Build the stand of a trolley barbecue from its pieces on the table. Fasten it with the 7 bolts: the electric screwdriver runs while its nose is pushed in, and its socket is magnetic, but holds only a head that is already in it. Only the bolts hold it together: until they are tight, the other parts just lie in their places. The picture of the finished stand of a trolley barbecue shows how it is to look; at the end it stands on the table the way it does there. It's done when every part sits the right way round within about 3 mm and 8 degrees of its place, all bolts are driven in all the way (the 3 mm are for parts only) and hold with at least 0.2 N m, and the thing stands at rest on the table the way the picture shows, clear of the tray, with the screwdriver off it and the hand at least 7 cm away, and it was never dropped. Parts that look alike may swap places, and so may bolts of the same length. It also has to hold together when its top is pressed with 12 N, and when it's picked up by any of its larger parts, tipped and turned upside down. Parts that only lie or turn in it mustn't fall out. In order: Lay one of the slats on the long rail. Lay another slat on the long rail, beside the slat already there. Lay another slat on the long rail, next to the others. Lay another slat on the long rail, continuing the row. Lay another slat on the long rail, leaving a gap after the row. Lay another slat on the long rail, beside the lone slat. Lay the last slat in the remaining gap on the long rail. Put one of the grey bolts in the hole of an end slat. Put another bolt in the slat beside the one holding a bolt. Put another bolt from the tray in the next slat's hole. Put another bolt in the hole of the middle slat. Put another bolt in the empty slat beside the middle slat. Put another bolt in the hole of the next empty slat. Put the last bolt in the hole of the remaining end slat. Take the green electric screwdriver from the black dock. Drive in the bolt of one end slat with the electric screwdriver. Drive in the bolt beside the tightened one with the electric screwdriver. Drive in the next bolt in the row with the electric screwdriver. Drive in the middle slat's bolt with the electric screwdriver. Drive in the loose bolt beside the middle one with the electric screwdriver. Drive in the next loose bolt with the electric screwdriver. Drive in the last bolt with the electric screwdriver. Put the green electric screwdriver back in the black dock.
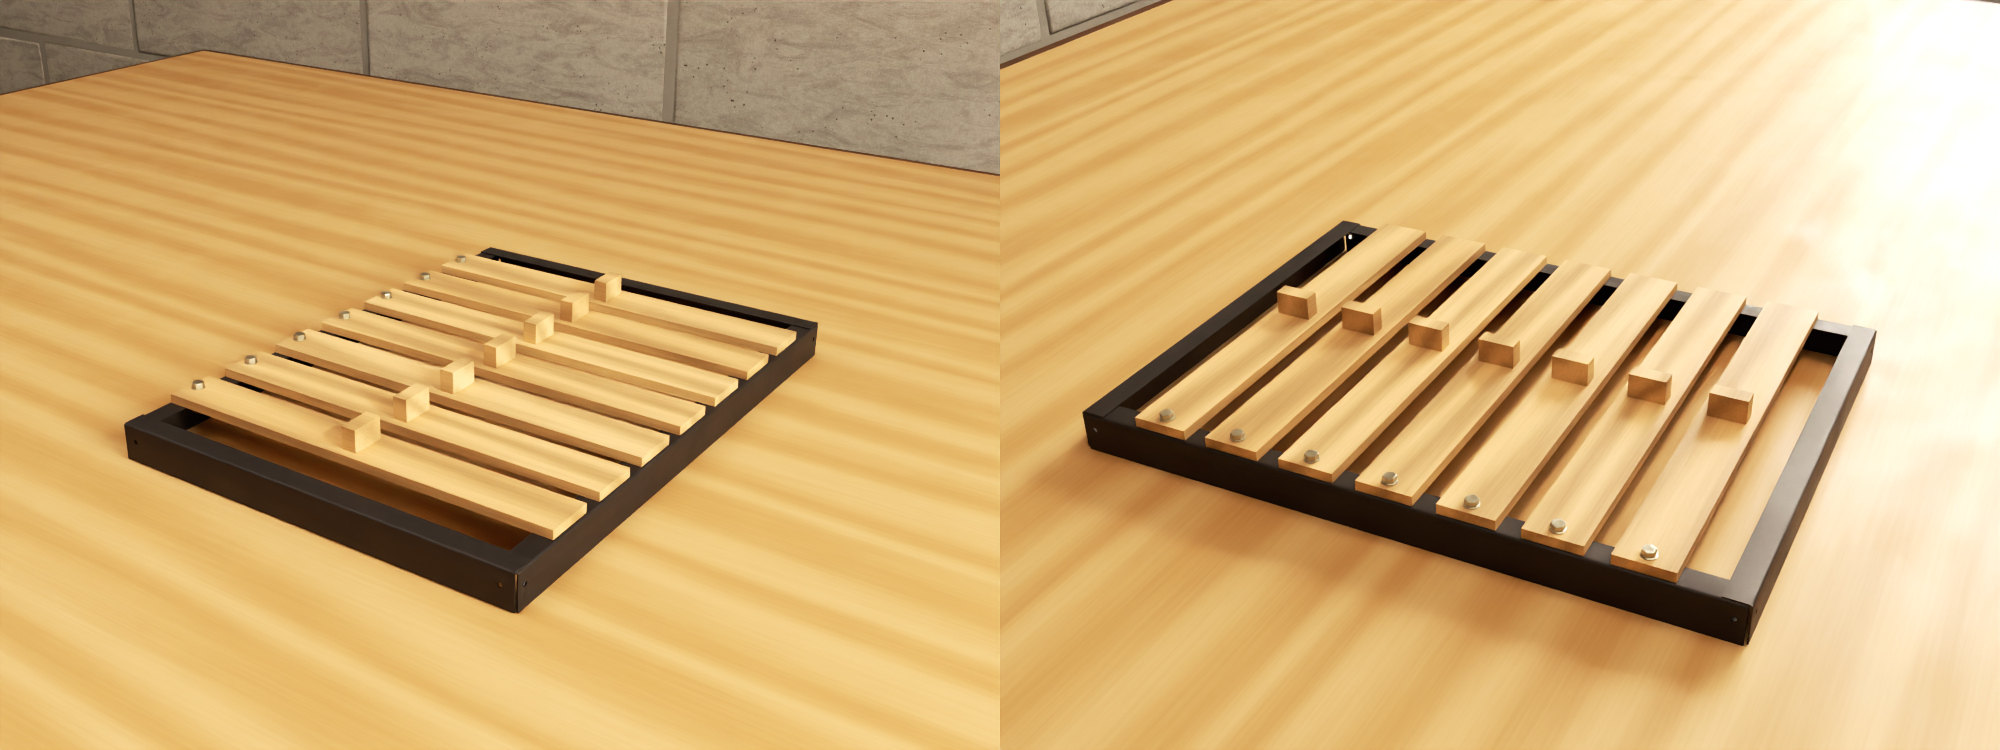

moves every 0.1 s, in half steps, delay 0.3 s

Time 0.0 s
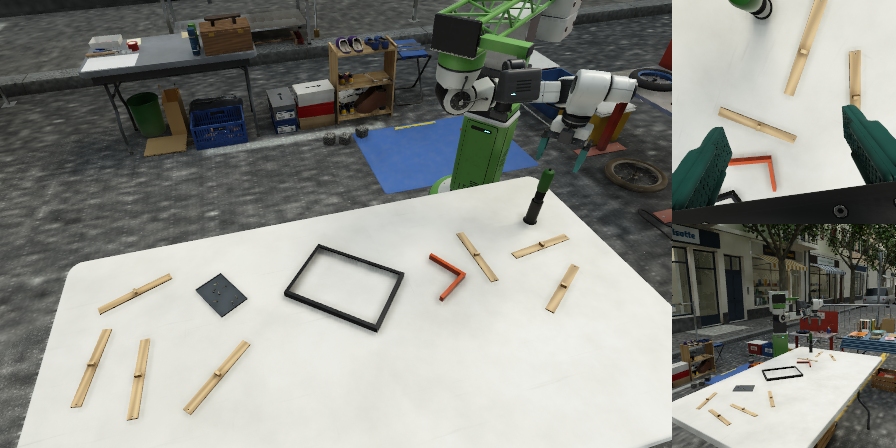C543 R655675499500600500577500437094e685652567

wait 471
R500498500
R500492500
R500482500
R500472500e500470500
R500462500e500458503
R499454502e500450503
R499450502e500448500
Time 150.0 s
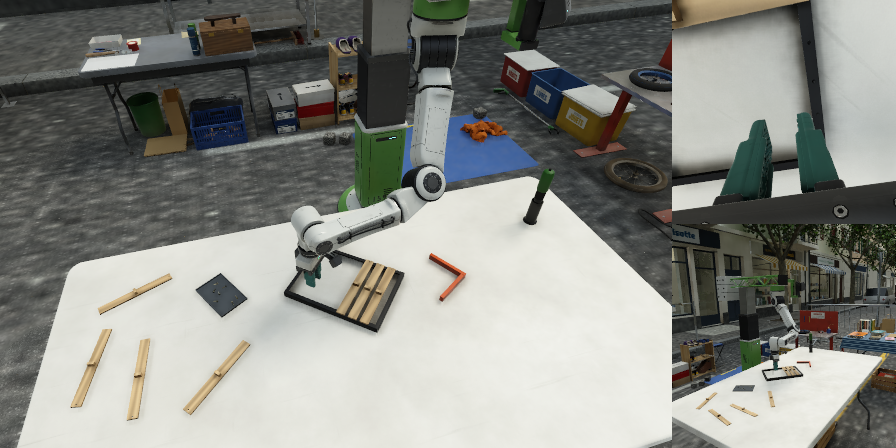C543 R473739445499600500457500410024e551672473

B496447501
B496446501
B495444500
B495442500
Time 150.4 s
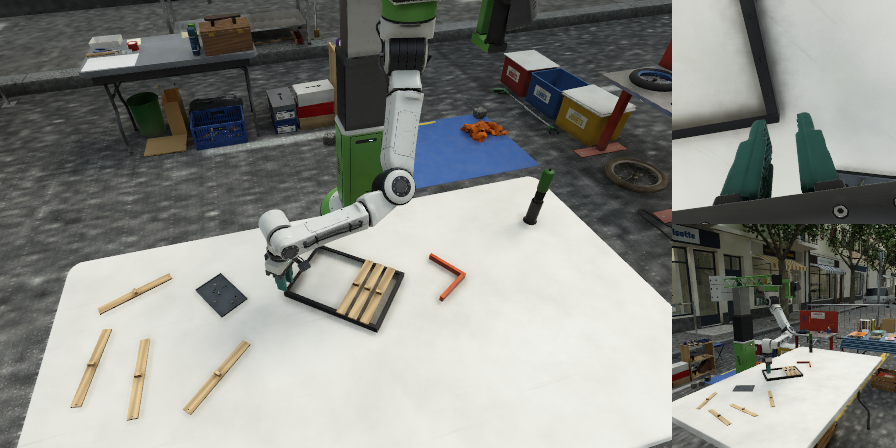C543 R452739442499600500457500410024e530672470

B496442501
B496441501
B495440500
B495440500
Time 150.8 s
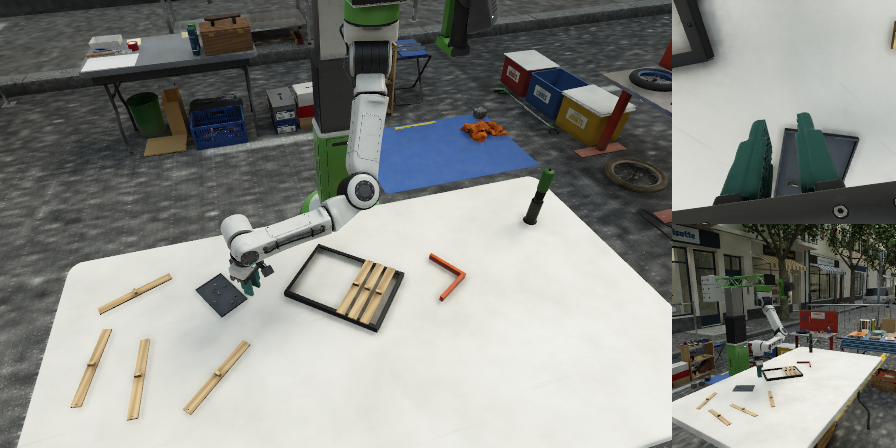C543 R427739438499600500457500410024e505672466

B495441500
B495441501
B496441501
B496442500
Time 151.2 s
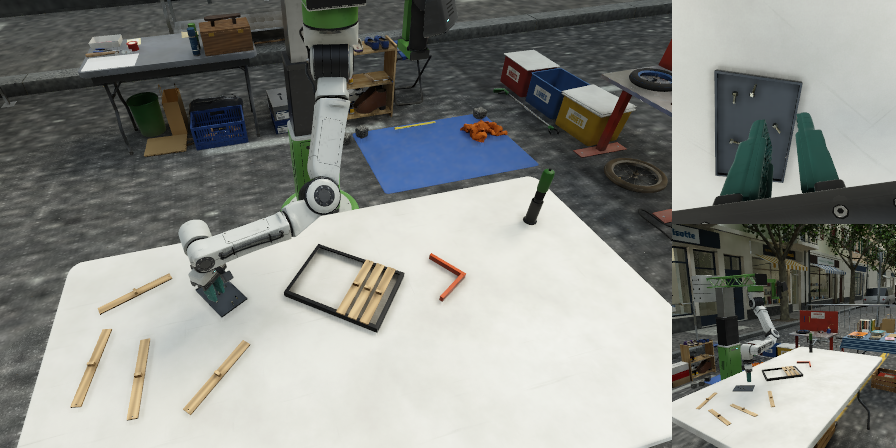C543 R402739433499600500457500410024e480672462

B495443500
B495444501
B496446501
B496448500
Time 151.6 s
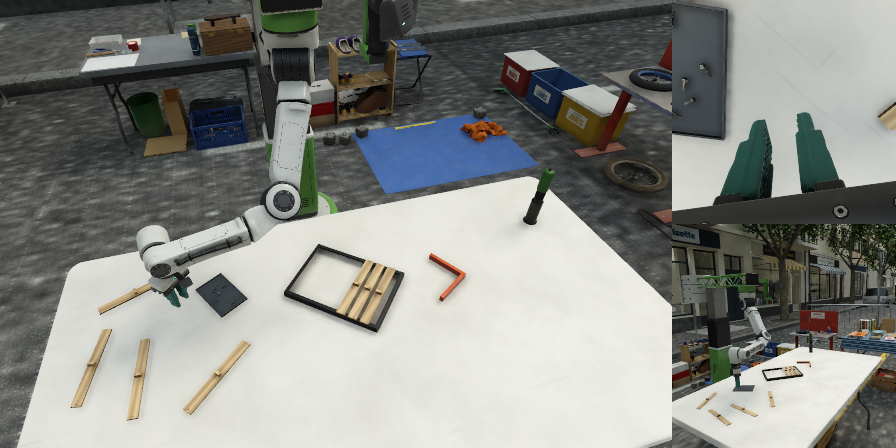C543 R376739429499600500457500410024e454672457

B496449500
B496451501
B496453500
B497456500
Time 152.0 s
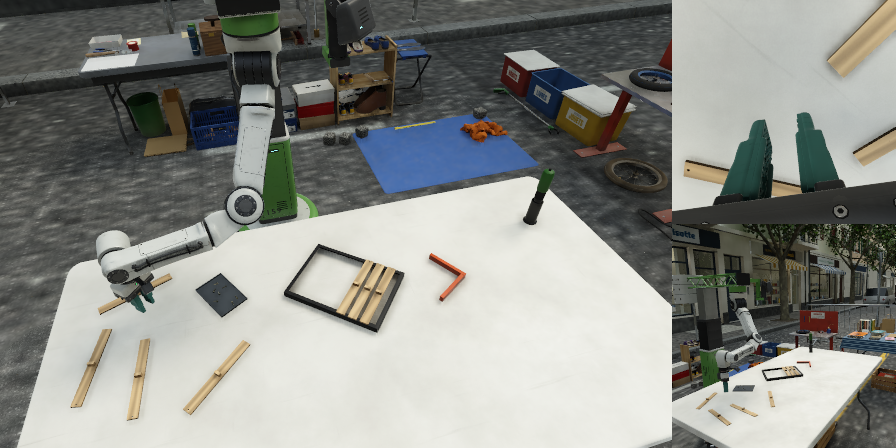C543 R353739425499600500457500410024e431672453

B497459501
B497462500
B497464500
B497467500
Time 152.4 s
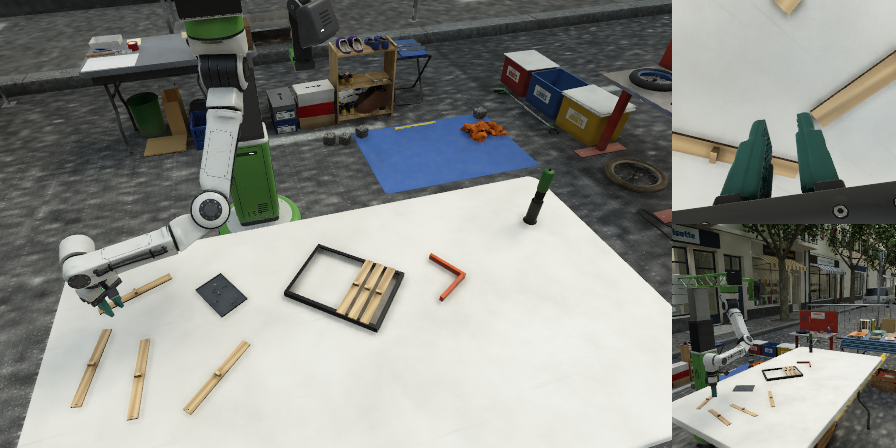C543 R332739421500600500457500410024e410672450

B498471500
B498474500
B498477501
B499481501
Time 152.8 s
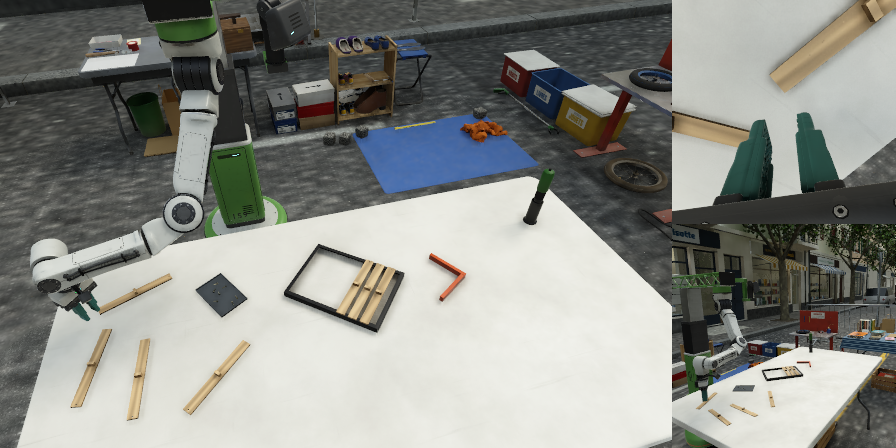C543 R316739419500600500457500410024e394672447

B499485500
B499489500
B499492500
B500495500
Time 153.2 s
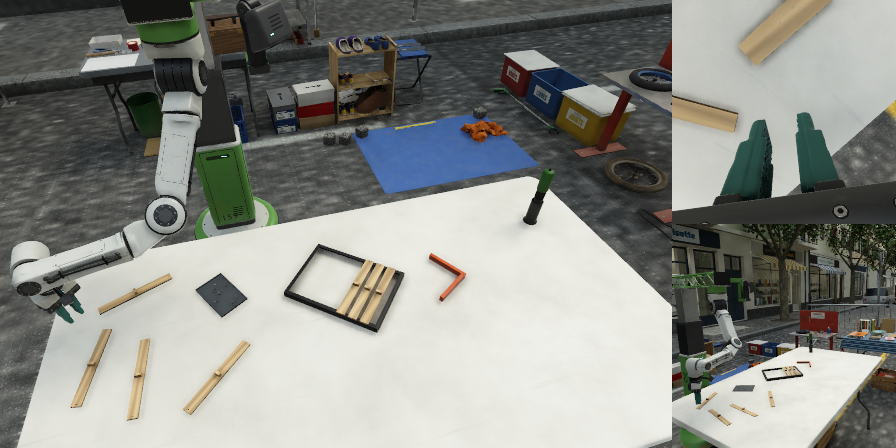C543 R307739417500600500458500409024e384672446

hold
hold
hold
hold
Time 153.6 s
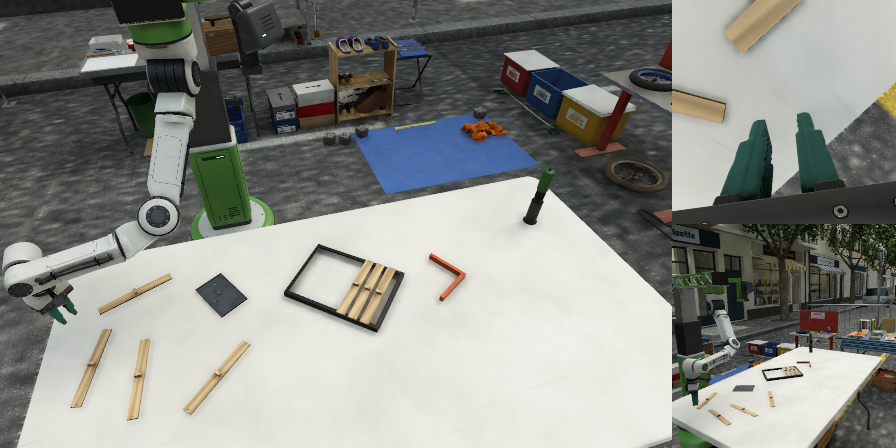C543 R303739416500600500458500409024e381672445

hold
hold
hold
hold
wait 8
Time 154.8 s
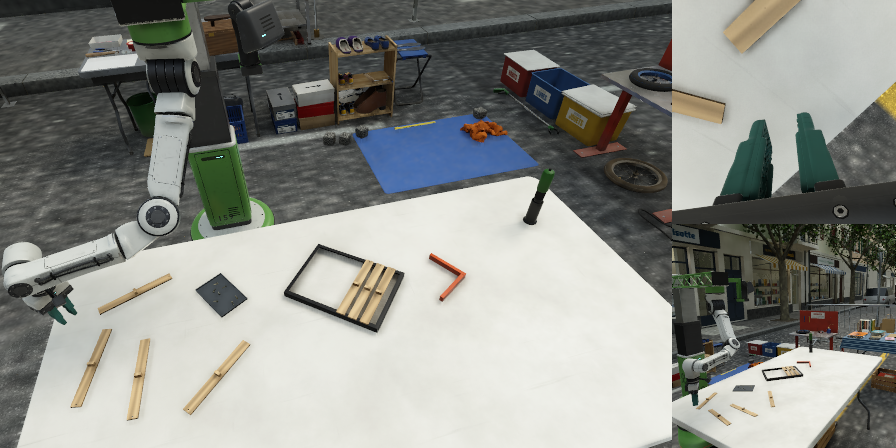C543 R303739416499600500458500409024e381672445

hold
R503500503
R508498509500504500500
R516498521500508500500
R531502538500516500500
R545504553500522500500
R556504564500526500500
R562504572501528498500
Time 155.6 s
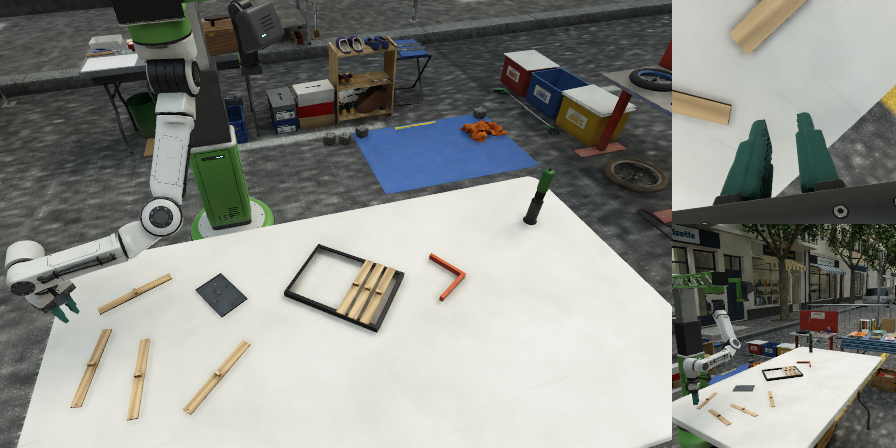C543 R305739418499600500455500411024e383673446

R564506576501530498500
R562508575501530498500e570514532
R562506575501530498500
R558506564501526498500
